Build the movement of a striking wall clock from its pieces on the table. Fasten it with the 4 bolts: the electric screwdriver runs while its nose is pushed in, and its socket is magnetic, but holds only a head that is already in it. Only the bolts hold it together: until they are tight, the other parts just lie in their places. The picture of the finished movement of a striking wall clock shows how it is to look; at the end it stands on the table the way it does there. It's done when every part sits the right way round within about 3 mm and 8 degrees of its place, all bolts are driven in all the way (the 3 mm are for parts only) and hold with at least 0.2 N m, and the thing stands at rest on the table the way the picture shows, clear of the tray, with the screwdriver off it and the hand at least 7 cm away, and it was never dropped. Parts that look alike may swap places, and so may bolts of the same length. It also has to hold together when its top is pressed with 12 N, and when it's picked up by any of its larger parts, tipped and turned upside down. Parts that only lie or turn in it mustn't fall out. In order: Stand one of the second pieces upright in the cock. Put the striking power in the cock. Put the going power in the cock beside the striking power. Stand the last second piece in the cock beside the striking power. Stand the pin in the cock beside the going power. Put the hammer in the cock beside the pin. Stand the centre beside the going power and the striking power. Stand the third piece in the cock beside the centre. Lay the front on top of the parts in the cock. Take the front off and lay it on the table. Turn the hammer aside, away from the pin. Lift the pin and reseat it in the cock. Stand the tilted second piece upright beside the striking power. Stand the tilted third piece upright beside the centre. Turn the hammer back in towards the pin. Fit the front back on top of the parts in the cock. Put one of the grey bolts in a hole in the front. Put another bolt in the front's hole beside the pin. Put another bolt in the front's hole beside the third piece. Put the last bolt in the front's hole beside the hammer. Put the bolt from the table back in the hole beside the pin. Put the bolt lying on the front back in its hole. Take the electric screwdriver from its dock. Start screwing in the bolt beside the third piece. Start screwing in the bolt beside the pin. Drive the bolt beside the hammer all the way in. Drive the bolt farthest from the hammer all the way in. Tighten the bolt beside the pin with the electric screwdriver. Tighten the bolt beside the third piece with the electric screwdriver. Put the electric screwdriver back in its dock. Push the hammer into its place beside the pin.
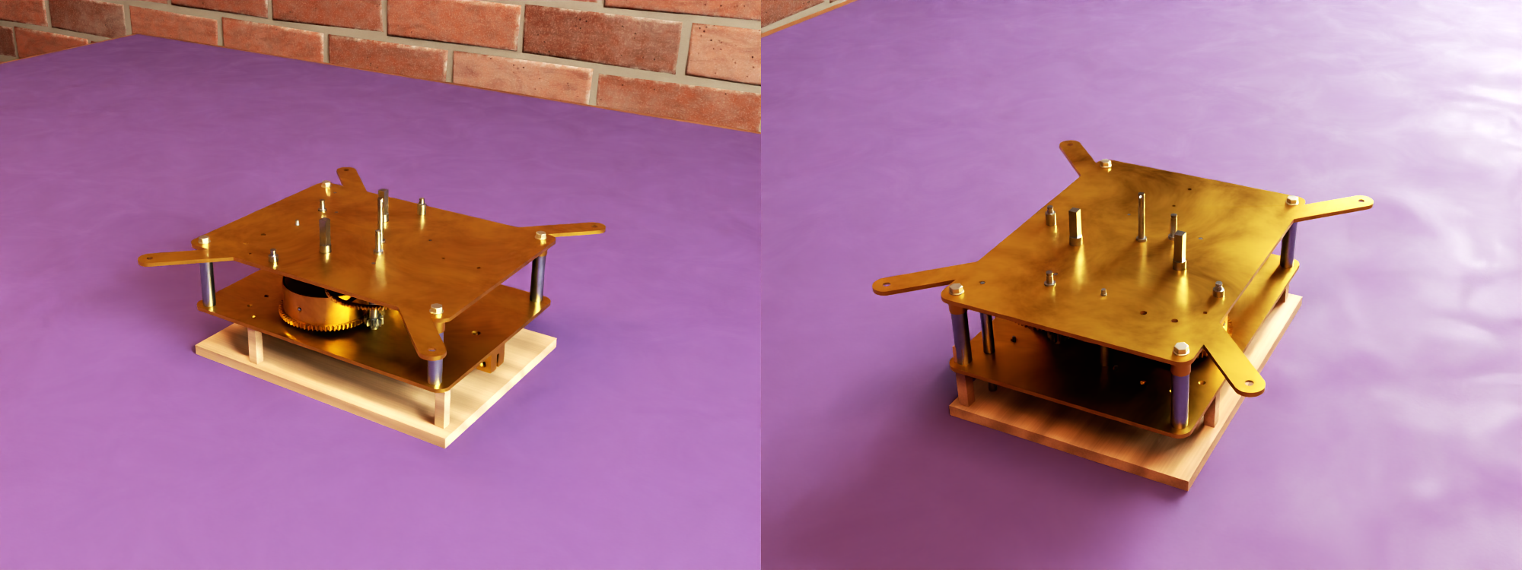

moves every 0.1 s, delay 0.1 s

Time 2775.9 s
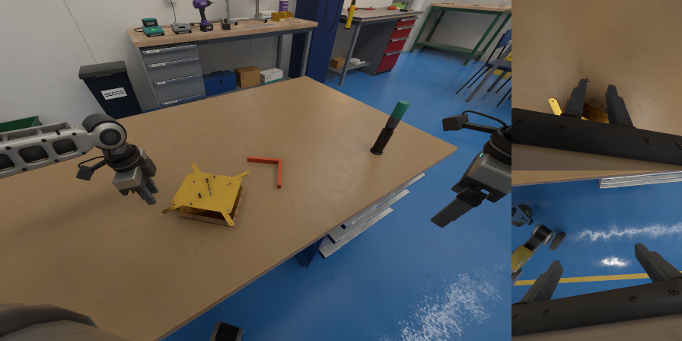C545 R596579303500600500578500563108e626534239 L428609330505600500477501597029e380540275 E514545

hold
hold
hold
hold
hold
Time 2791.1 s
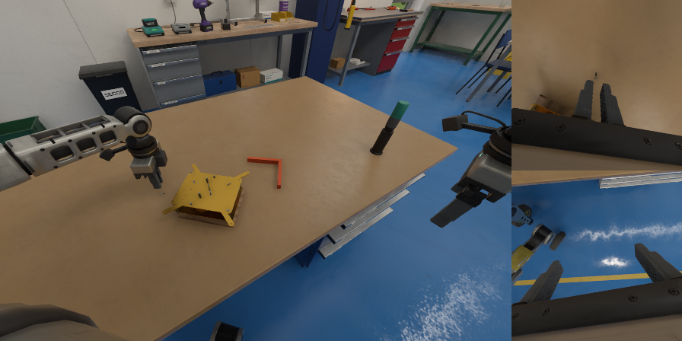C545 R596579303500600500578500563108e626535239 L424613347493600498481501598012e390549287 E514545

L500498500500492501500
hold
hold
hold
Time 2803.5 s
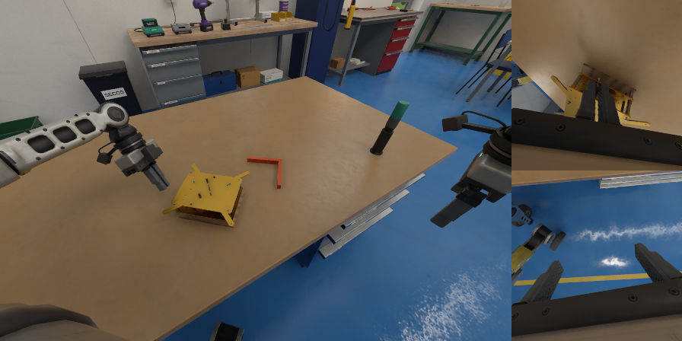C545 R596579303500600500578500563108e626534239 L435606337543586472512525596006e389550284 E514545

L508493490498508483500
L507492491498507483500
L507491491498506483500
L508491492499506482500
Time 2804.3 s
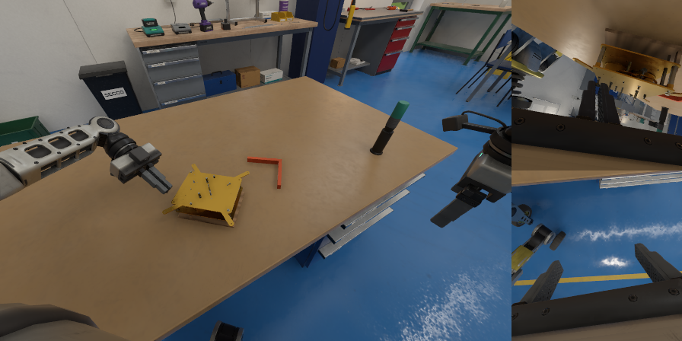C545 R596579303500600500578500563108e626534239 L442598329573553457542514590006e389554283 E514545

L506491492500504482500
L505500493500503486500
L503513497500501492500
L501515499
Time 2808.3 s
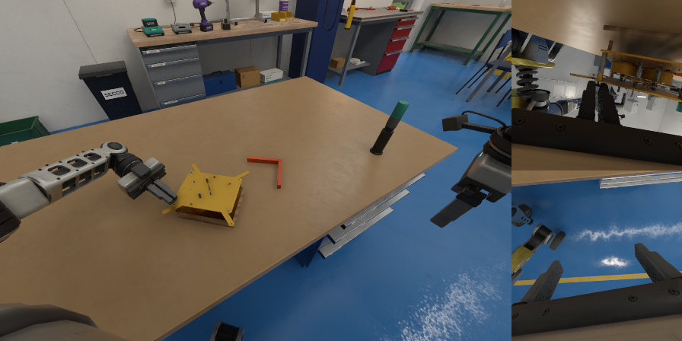C545 R596579303500600500578500563108e626534239 L445604325582532453550500587006e394562283 E514545

hold
L501501501
L500502501
hold
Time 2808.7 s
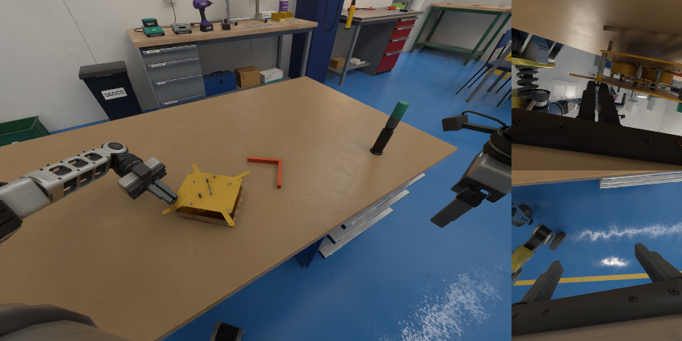C545 R596579303500600500578500563108e626534239 L445604325582532452550500587006e394563284 E514545

hold
L500501499
hold
hold
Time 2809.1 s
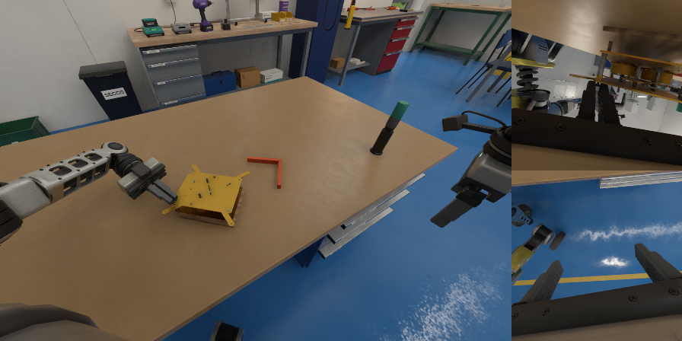C545 R596579303500600500578500563108e626534239 L445604325582532453550500587006e394563284 E514545

hold
hold
hold
hold
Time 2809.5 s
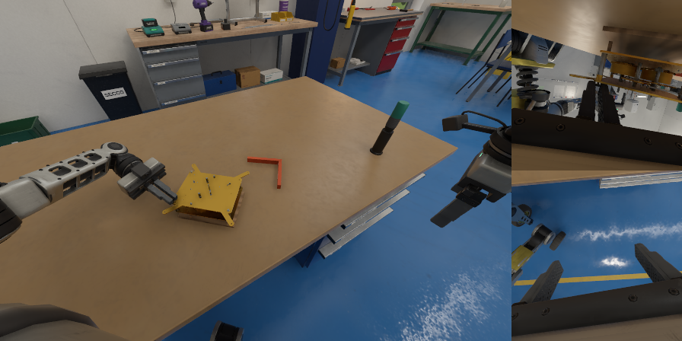C545 R596579303500600500578500563108e626534239 L445604325582532453550500587006e394563283 E514545

hold
L500502499
L500502498
hold
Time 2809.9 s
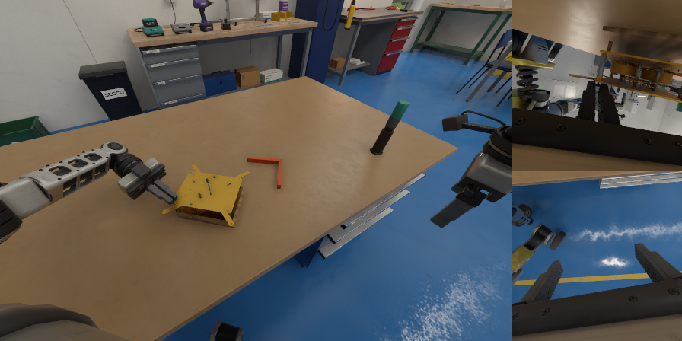C545 R596579303500600500578500563108e626534239 L445604325582531453550500587006e394563284 E514545

L501502497
L502502497
L502501498
hold
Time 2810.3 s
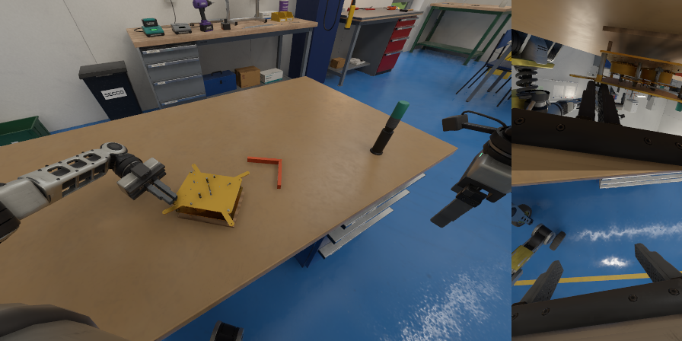C545 R596579303500600500578500563108e626534239 L445604325583532453549499587006e394563283 E514545

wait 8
L501500498
hold
L501500498499500500514
L501500498499500500506
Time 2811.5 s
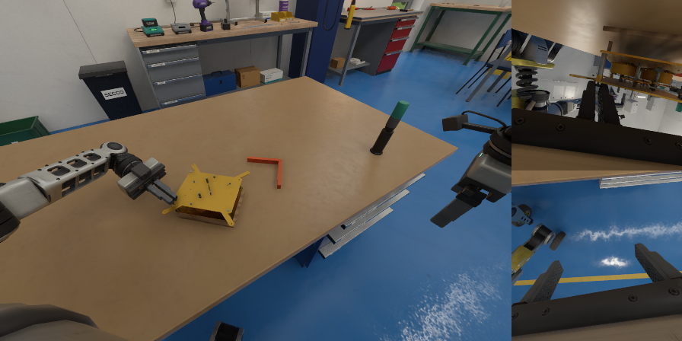C545 R596579303500600500578500563108e626534239 L445604325582532453550500587006e394562283 E514545

hold
hold
hold
hold
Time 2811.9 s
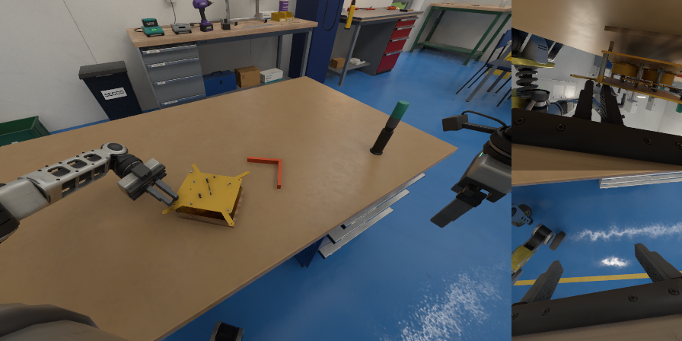C545 R596579303500600500578500563108e626534239 L445604324582532453550501587012e393563283 E514545

hold
hold
L500499501
L500495501
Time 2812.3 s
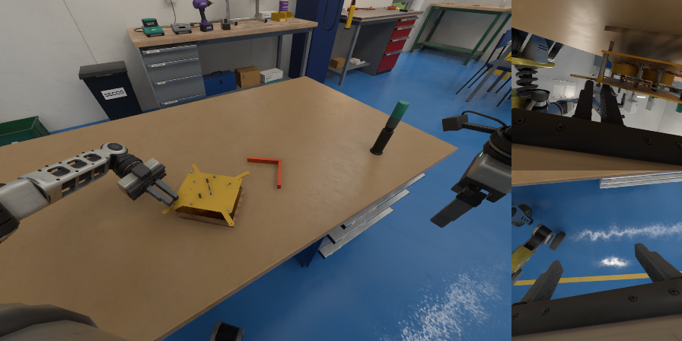C545 R596579303500600500578500563108e626534239 L445604324582532453550501587012e393563283 E514545

L499489501500500500507
L495483503
L492479505500500500509
L490476506
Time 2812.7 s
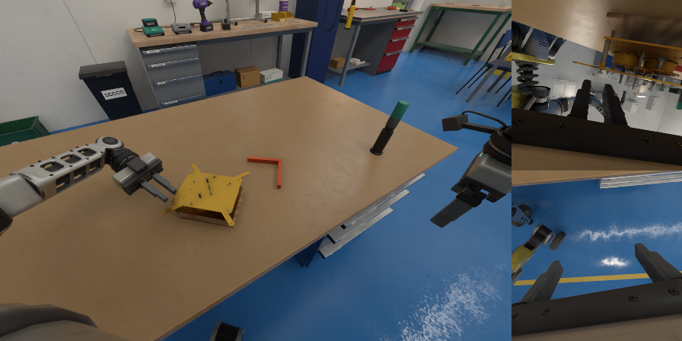C545 R596579303500600500578500563108e626534239 L444599326582532453549500587028e392561283 E514545

L489476506
L493484504
hold
hold
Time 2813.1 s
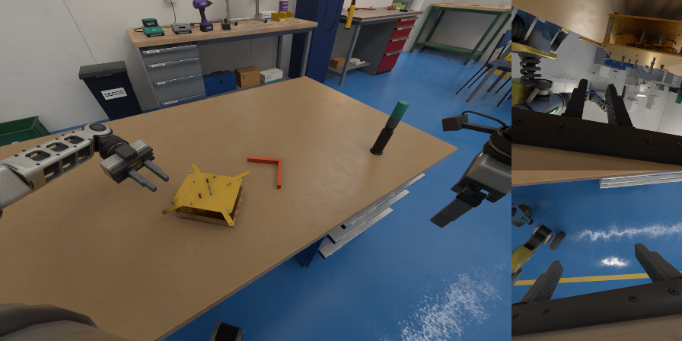C545 R596579303500600500578500563108e626534239 L440591328582532453549501587028e391557283 E514545

hold
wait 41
R499500501 L498500500 B500500506
R495500505500499500500 L494500497500499500500 B499500517
R489500512500496500500 L486500493500497500500 B498500532
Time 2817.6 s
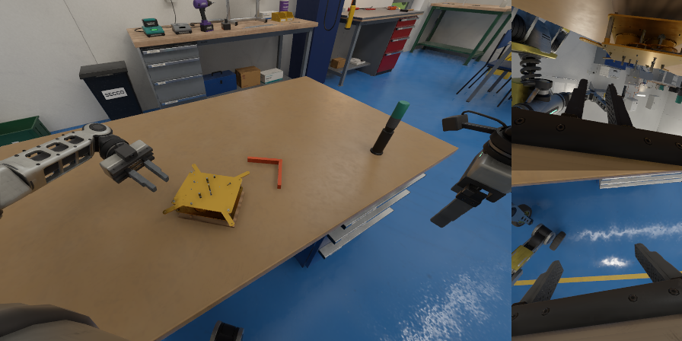C545 R596579303500600500578500563108e626535239 L440591327582532453550501587028e391557283 E514545

R484500517500495500500 L480500489500495500500 B498500545
R482500519500495500500 L479500488500494500500 B498500556
R483500517500495500500 L481500488500495500500e485483484 B498500565
R485499514500495500500 L484500490500495500500 B497500570
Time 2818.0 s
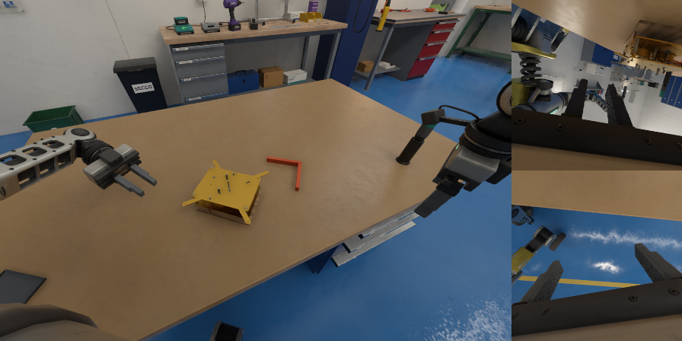C545 R590579310500600500573500568108e623535247 L433591323585532458544501590028e385553277 E514545

R489499510500496500500 L487500492 B497500572
R493500505 L492500495500498499500 B497500572
R498501502 L498500498 B497499568
R503501498 L503500501500501500500 B497499561
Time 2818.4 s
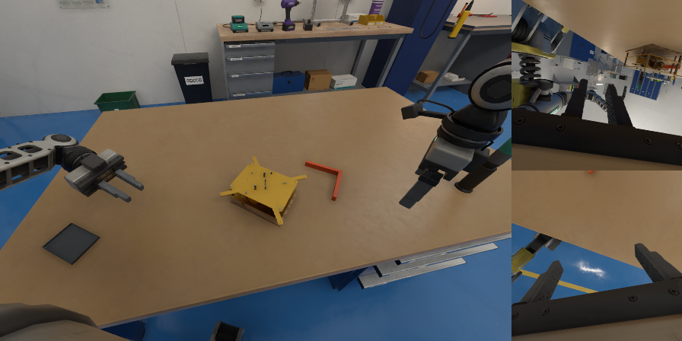C545 R585579314500600500570500572108e620536253 L428591320587532463539500592028e381548273 E514545

R508500493500502500500 L508499505500503501500 B497500551
R511500490500504500500 L512499508500504500500 B498500540
R514500486500505500500 L516500510500504500500 B499500527
R517500483500505500500 L520501512500505500500 B500500512
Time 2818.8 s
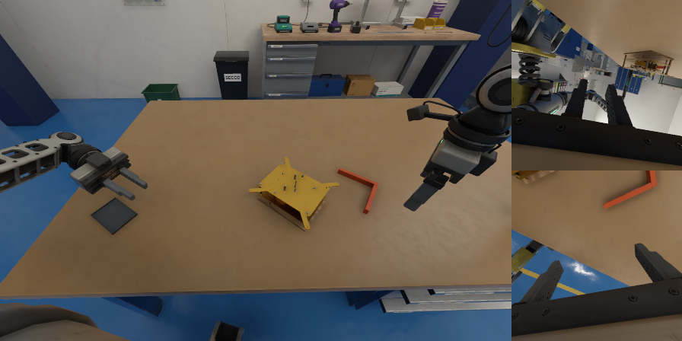C545 R588579312500600500572500570108e622536250 L430591322586532460542500591028e383550275 E514545

R518500482500505500500 L522500513500506500500
R516500484500505500500 L520500511500505500500
R510500489 L513500506500503500500
R504500495500502500500 L505500503
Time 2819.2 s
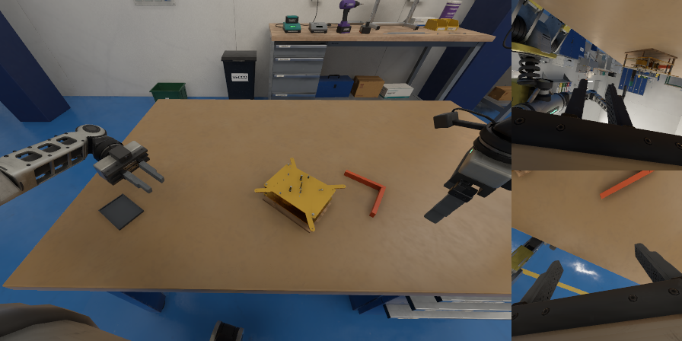C545 R595579305500600500577500564108e626535241 L439591327583531454549500587028e390556282 E514545

L501500501
R500500500500500500500
R501500499 L501500500
hold
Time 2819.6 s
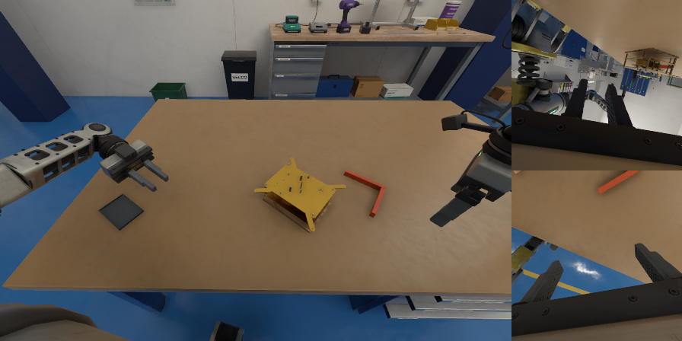C545 R596579303500600500578500563108e626535239 L440591328582531453549500587028e391557283 E514545

L500500500500501500500
L500500500500500500500
hold
R497501502500498500488
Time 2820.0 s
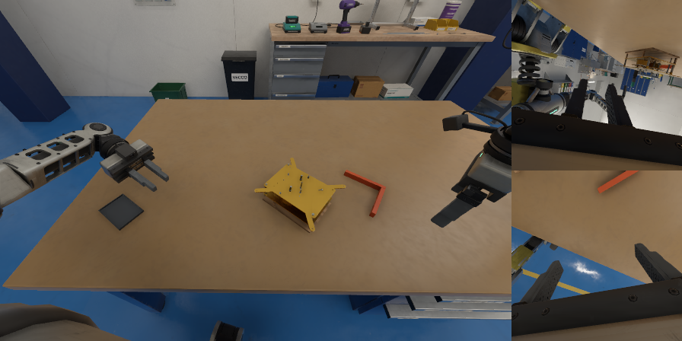C545 R596579303500600500578500563108e626535239 L441591328582531453550500587028e391557284 E514545

R486505509500492501500
R476509516500486501485
R470510521500483501500
R467509524500483502486
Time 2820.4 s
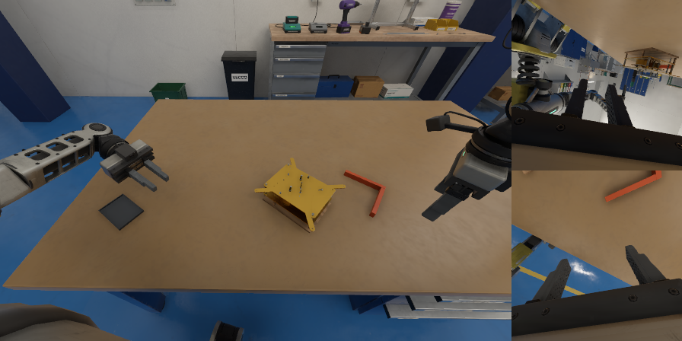C545 R590581307499600500570501571081e624536244 L441591328582531453549500587028e391557284 E514545

R467509523501482502500
R467510522501482502485
R466510522501482502500
R466511523501482502486
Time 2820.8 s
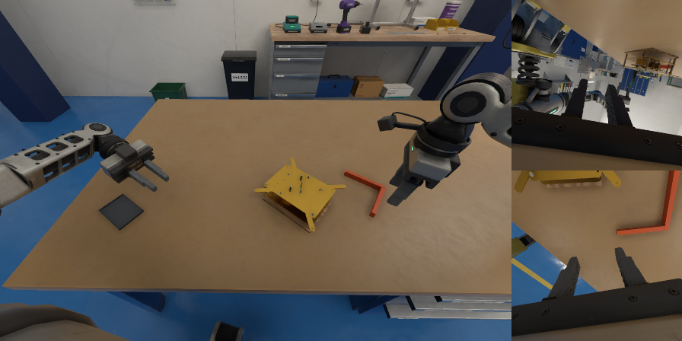C545 R576585317496600500548502588052e617540257 L441591328582532453549500587028e391557284 E514545

R466512522502482502500e478503526
R466513521502482502486
R467512522502482501500
R468512522502482501488
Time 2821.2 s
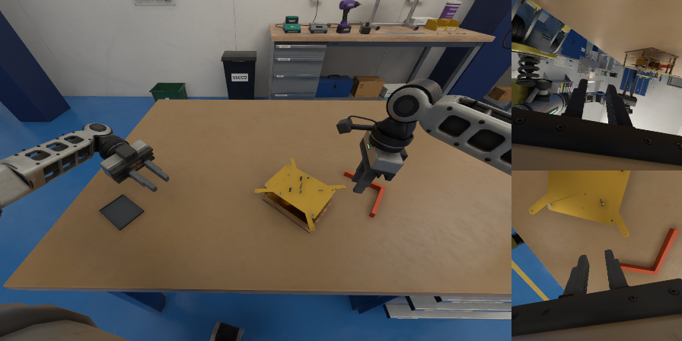C545 R561591327494600500522502597024e607542269 L441591328582532453549500587028e391557284 E514545

R471510520502484502500
R477508516501487502500
R488504509
R497501502501498500500
